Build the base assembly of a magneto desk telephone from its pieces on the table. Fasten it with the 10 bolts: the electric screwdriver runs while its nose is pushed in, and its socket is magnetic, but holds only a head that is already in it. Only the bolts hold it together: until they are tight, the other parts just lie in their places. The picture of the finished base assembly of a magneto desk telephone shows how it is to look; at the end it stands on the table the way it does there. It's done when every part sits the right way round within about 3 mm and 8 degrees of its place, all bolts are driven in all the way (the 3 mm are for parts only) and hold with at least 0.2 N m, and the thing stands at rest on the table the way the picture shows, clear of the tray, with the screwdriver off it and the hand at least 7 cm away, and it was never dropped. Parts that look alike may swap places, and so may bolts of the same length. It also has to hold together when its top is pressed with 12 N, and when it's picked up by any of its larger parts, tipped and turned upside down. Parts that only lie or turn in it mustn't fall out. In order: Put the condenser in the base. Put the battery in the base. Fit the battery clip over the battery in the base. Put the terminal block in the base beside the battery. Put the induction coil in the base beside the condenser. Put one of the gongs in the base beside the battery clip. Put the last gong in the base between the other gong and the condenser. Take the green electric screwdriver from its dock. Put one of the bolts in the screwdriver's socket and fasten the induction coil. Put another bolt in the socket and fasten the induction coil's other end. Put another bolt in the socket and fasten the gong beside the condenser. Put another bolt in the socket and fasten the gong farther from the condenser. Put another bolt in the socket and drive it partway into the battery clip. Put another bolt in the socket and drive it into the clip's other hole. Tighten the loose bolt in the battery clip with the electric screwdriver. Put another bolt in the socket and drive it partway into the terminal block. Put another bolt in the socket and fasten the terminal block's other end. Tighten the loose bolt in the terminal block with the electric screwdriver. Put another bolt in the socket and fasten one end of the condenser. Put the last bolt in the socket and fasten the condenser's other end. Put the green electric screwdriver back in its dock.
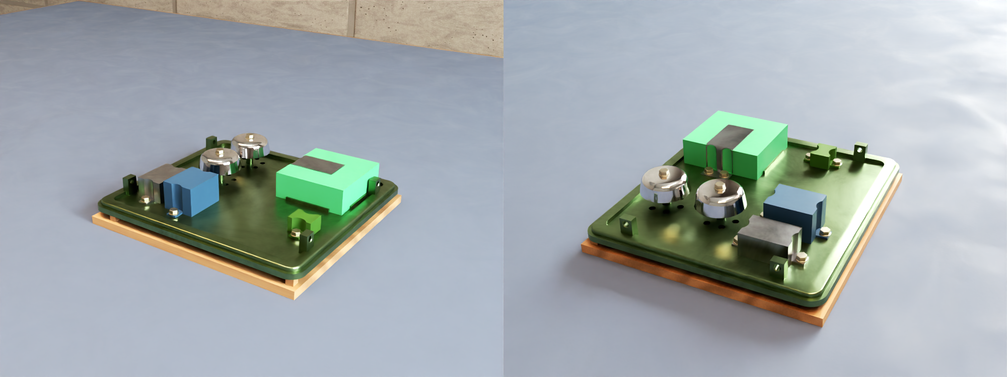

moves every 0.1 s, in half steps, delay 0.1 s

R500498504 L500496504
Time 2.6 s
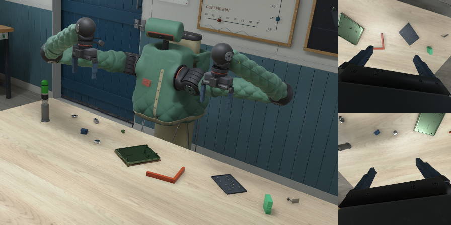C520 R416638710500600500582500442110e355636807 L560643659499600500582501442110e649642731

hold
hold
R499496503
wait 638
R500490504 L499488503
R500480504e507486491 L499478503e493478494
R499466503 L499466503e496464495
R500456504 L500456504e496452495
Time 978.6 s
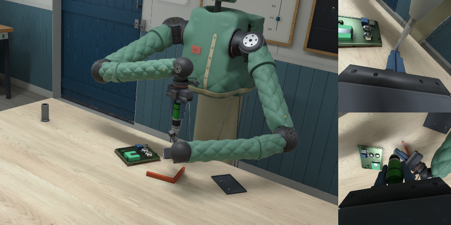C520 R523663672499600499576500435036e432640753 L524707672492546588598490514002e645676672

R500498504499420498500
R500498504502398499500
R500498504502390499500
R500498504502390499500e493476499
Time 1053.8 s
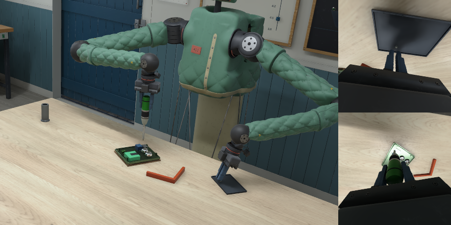C520 R488672713500600499596500473036e396629799 L574721647469595493526501403007e708640687

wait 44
R500502504
R500510504
R500520504
R500524504
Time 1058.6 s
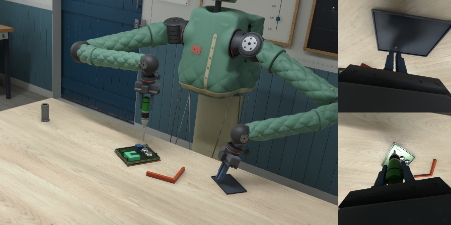C520 R488674713500600499596500473036e396630799 L574721647469595493526501403007e708640687

R500522504
R500516504
R500508500
R501504497
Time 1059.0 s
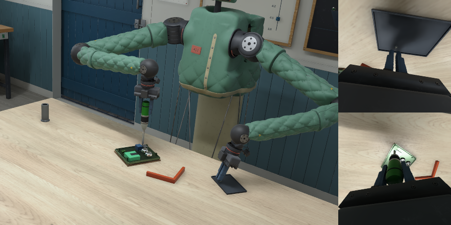C520 R488679714500600499596500473036e397633800 L574721647469595493526501403007e708640687

hold
hold
R501494502
hold
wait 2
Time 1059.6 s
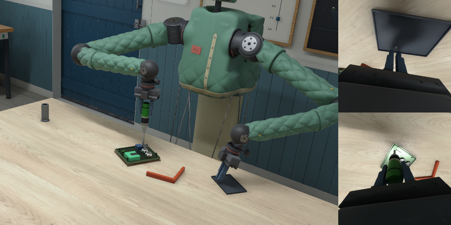C520 R488679713500600499596500473036e397634800 L574721647469595493526501403007e708640687

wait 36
R499498503
R499500503
R500502504
R500502504
hold
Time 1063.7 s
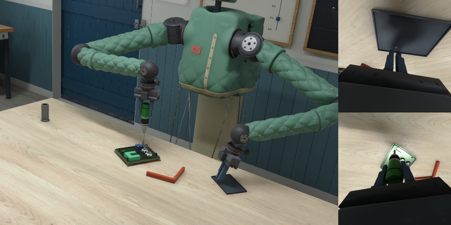C520 R488680713500600499596500473036e397634800 L574721647469595493526501403007e708640687

R499498503
R501498502
R501500502
hold
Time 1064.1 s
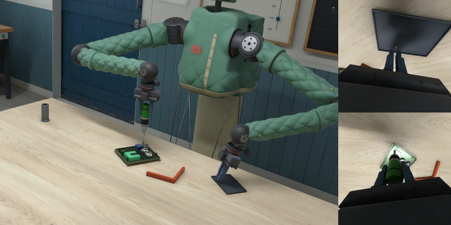C520 R488681713499600499596500473036e397635800 L574721647469595493526501403007e708640687

R499500503
hold
R500498504
hold
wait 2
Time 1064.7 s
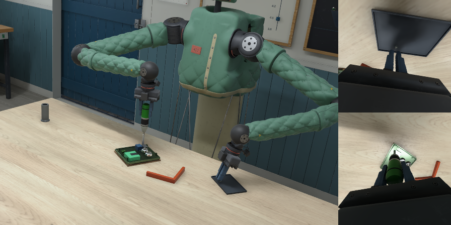C520 R488681713499600499596500473036e397635800 L574721647469595493526501403007e708640687

hold
hold
R499498503
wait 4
Re528584506
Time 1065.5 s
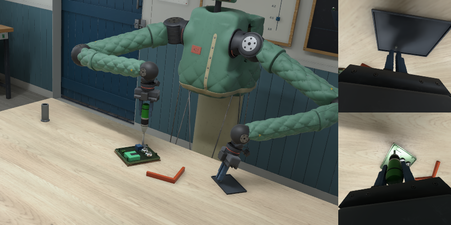C520 R488681713500600499596500473036e397635800 L574721647469595493526501403007e708640687

hold
R500504504
R499504503
R501506504
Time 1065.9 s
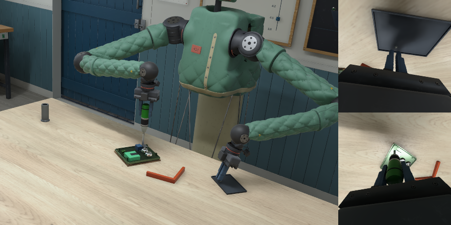C520 R488681713500600499596500473036e400645802 L574721647469595493526501403007e708639687

R501506504
R499506503
R499506503
R499506503
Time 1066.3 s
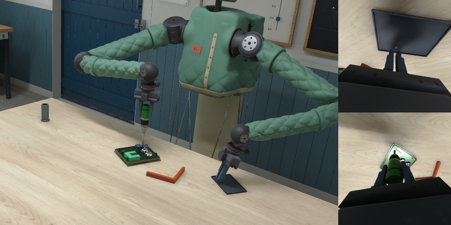C520 R488682713500600499596500473036e400645802 L574721647469595493526501403007e708640687

R500508504
hold
R500508504
hold
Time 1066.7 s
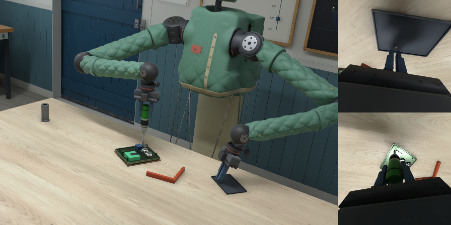C520 R488682713500600499596500473036e400645802 L574721647469595493526501403007e708640687

hold
R499510503
hold
hold
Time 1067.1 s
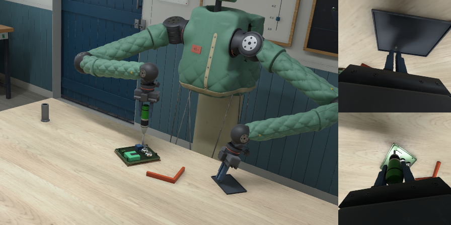C520 R488683713500600499596500473036e400646802 L574721647469595493526501403007e708640687

R501508504
hold
hold
R500508504
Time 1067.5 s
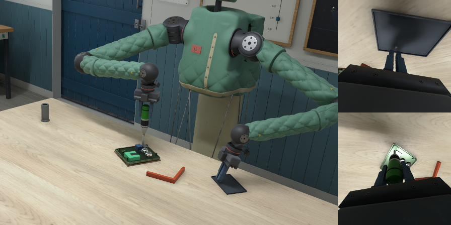C520 R488683713499600499596500473036e400646802 L574721647469595493526501403007e708640687

R500510504
hold
hold
hold
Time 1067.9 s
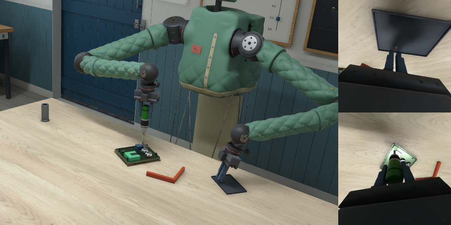C520 R488683713499600499596500473036e400646802 L574721647469595493526501403007e708640687

hold
hold
hold
hold
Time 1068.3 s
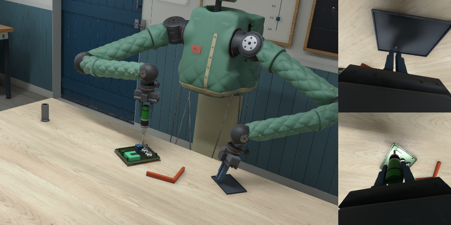C520 R488683713500600499596500473036e400646802 L574721647469595493526501403007e708640687

hold
hold
hold
hold
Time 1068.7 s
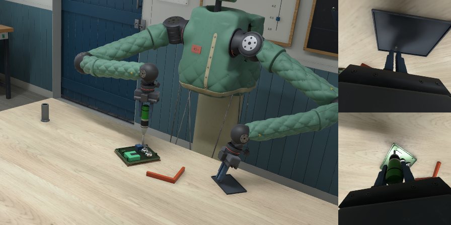C520 R488683713500600499596500474036e400646802 L574721647469595493526501403007e708640687

hold
Re542604509
hold
R500500504e522548502
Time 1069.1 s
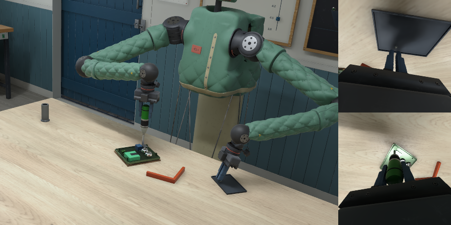C520 R489683713499600499596501474036e402651802 L574721647469595493526501403007e708640687

R497478503e486460491
R500464504e475430482
R501470504
hold
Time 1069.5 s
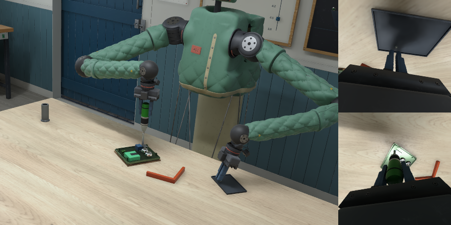C520 R488679713500600499596500473036e402650802 L573721647469595493526501403007e708640687

hold
hold
hold
hold
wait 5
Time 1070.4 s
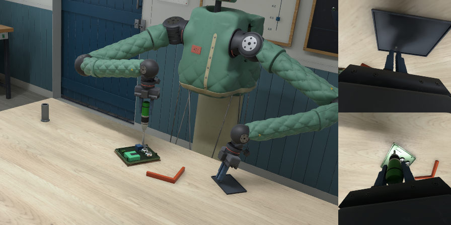C520 R488678713500600499596500473036e402648801 L574721647469595493526501403007e708640687

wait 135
L501500502
L501506502
L501510502
L499508503
L499506503
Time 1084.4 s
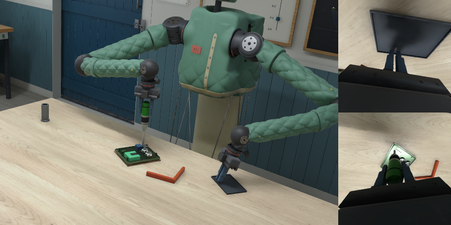C520 R488678713500600499596500473036e402648801 L574723647469595493526501403007e708640688

L499508503
L499506503
hold
L499496503
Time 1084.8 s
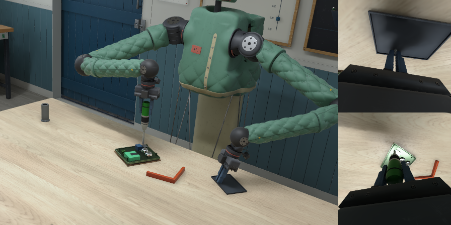C520 R488678713500600499596500473036e402648801 L574724647469595493526501403007e708641688

hold
hold
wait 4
L501496504500500500503
L501496504499500498503
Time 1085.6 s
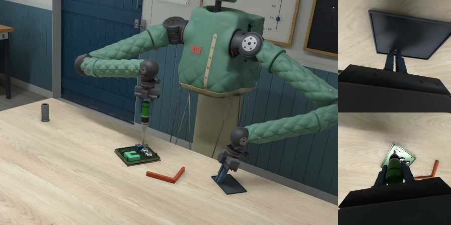C520 R488678713500600499596500473036e402648801 L574724647469595493526501403007e708641688

L501496502499500498493
hold
hold
hold
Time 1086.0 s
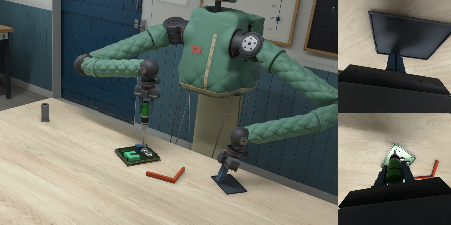C520 R488678713500600499596500473036e402648801 L574724647470595493526501403002e707641688

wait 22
R501488502e499488492 L500490504
R503474501500498500500e490462485 L500476504
R509460494500486500500e491446471 L494464507505492502500
R520458481500464500500 L479462513518476508500
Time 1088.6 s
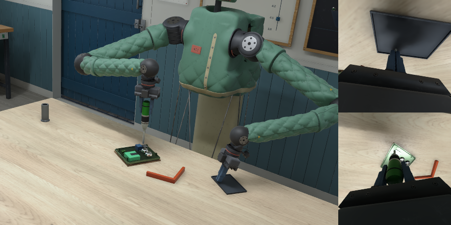C520 R489677713500600499597500474036e401645800 L574723647470595493526500403002e708640688

R530460468500446500500 L465468516529460512500
R536468462500438500500 L460482518535454512500
R539470457498434501500 L456488520540452510500
R536472455500432500500e526472436 L455488522542450507500
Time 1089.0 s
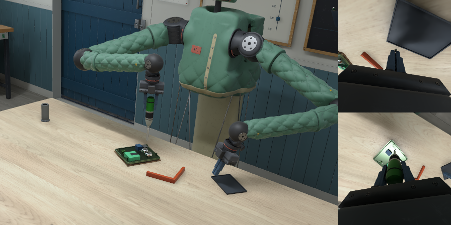C520 R494670707500600499600500507036e402637790 L568717649464593501547519414002e706643687

R536472455500432500500 L454486525543450506500
R535474458500434500500 L457488526541452505500
R539476458498432501500 L456488524543452504500
R537476459498434501500 L457486522545454499500
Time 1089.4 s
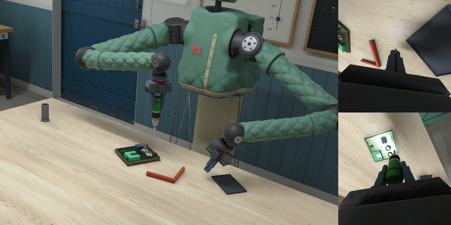C520 R502665697500600500585500552036e408632778 L559716654457589515571544445002e701650686

R539474457499432498500 L457486522548456496500
R536472455499432498500 L454486520548456496500
R534474456500434500500 L456486520545456495500
R536472460498434501500e536470449 L458486519547458494500
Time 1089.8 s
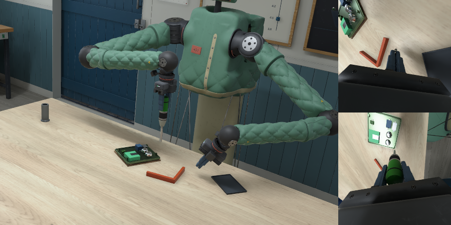C520 R510661688500600500551500586036e414627767 L550713658452582529583554487002e695658685

R536470462500434500500 L459484521548460491500
R536470460500432500500 L456484524549462489500
R533476463500440500500 L455482522549464487500
R530484467497446499500 L455482522552464485500
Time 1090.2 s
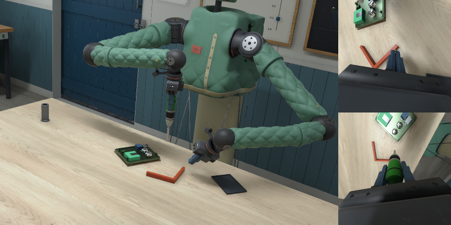C520 R517657679500600501507499600036e421621758 L541711661446574541584546529002e688664685

R522494474497458499500 L455484522552466484500
R513506488500476500500 L455486522549468482500
R507508497500490500500 L454486525546472481500
R503504501 L454488529539478484500
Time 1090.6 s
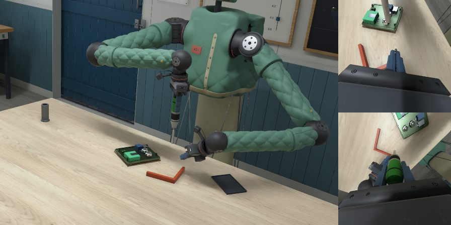C520 R522656673500600500476500597036e426619753 L532708666443563553577519561002e681671684

L459490532526484490500e462520491
L470492527513492495500
L483494517
R501494504 L493498509500500500500
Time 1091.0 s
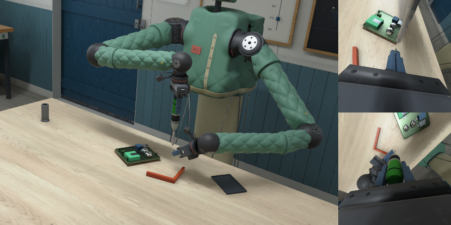C520 R522658673500600500475500597036e426620752 L524707671441556558570499572002e675674683

L500498504
hold
L501496502500500500500
hold
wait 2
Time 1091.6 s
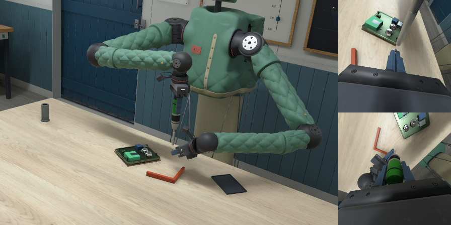C520 R522658673500600500475500597036e426620752 L523707672441556558570498572002e674675683

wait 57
R501504504
R501516504
R501520502
R501514502
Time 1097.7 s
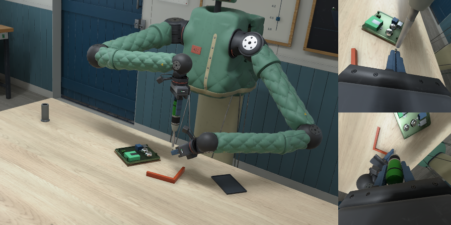C520 R522660673500600500475500597036e426621752 L523707672441556558570498572002e674675683

R501506502
hold
hold
L501496502
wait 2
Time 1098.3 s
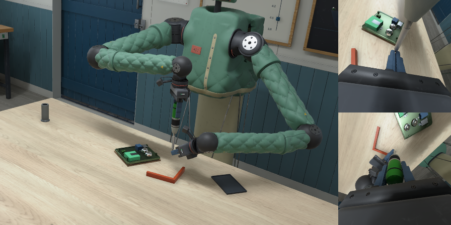C520 R523662672500600500475500597036e426623752 L523707672441556558570498572002e674675683

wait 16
R500496504
R500502504
R499504503500516500500
R501502502500556500500e507512497
R501498502500594500500 L499494503
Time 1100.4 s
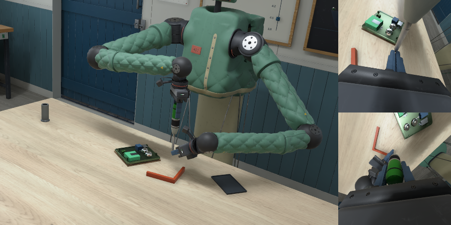C520 R522663673500600500479500598036e426623753 L523707672441556558570498572002e674675683

R500498504500610500500
R500498504500614500500
R499496503500614500500
R499496503500614500500e510526498
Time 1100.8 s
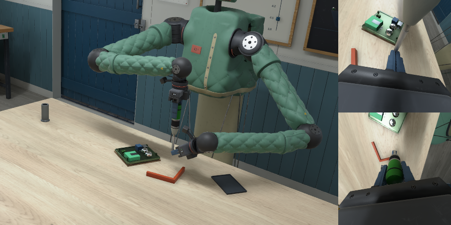C520 R523663672500600500548500588036e427627753 L523707672441556558570498572000e674674683

R501496502500614500500
R501496504499614498500
R501496504498612501500
R501496504498614501500e513530499
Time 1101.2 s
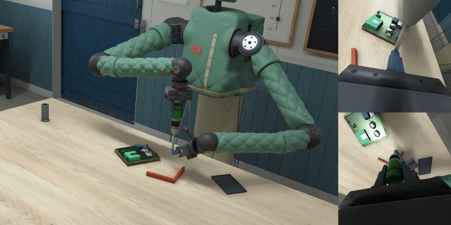C520 R523663672500600500597500526036e429633753 L523707672441556558570498572000e674674683

R501496504499614498500
R501496502499596498500
R501496502497554499500
hold
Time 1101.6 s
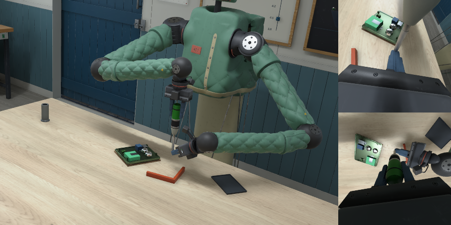C520 R523663672500600500587500452036e431639754 L523707672441556558570498572000e674674683

hold
hold
hold
hold
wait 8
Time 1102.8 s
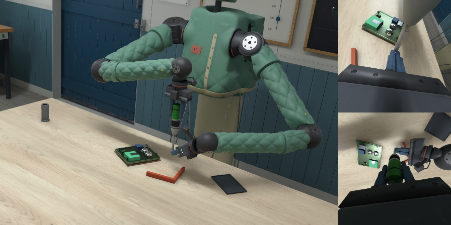C520 R523663672500600499583500445036e431640754 L523707672441556558570498572002e674674683

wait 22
Re499492496
R500494504e494478496
R500494504500472500500e487456494
R500496504500434500500e488454496
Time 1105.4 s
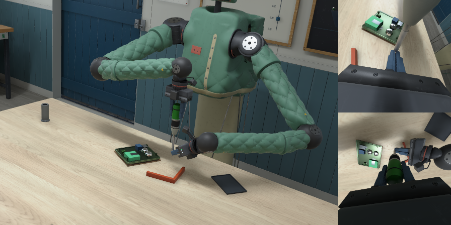C520 R523663672500600499584500446036e430637753 L523707672441556558570498572002e674675683

R500496504500408500500
R499496503499396498500
R499498503499390498500
R499496503500388500500e496476495
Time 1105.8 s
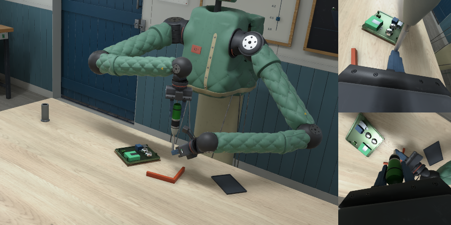C520 R523663672500600499599500510036e428629753 L523707672441556558570498572000e674674683

R498496505500390500500
R498496505500388500500
R497496503500386500500
R499498503501386502500e501480493
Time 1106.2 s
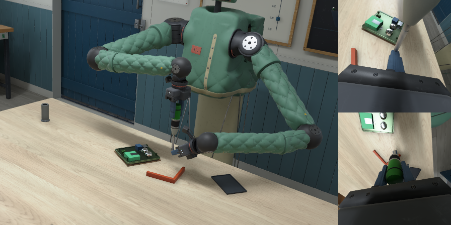C520 R522663673501600499562500579036e426625753 L523707672441556558570498572000e674675683

R499498503501390502500
R499498503500386500500
R497496503500406500500
R498498505501450502500
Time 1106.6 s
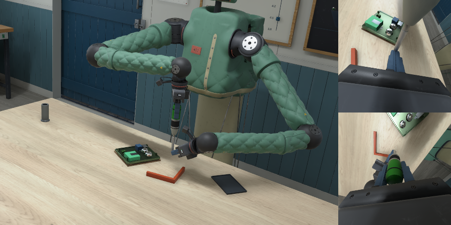C520 R522664673501600500487500599036e425621753 L523707672441556558570498572000e674675683

hold
R500498504
hold
hold
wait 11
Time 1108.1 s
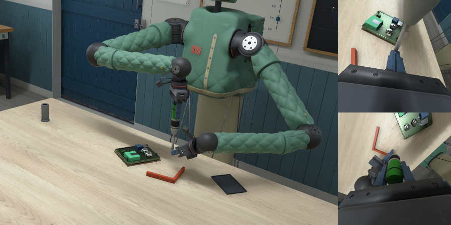C520 R522663673500600500475500597036e425620753 L523707672441556558570498572002e674675682

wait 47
L501496502500500500514
L501496502500500500509
hold
hold
L504498499
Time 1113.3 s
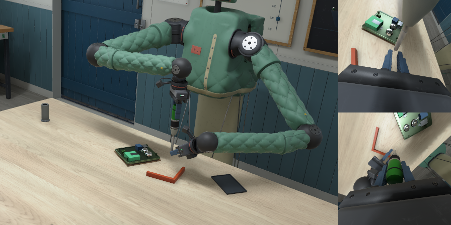C520 R522664673499600501475499597036e425620753 L523707672441556558570498572011e674675682

L513498490
R497488503 L530496479497500497500
R493480509e496490501 L552494473488500487500
R479480523 L563488481476500477500
